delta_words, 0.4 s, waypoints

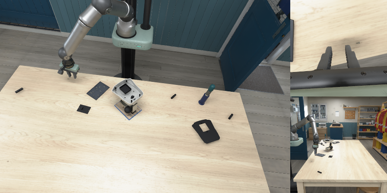R -433 930 791, -9 99 7, -97 -10 20, 28. Base. Camera 1788, 8 82 57, 100 -9 0

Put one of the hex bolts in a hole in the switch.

R left 62 down 52 away 25 tipnear 5 cw 10 tipright 4 B500500500
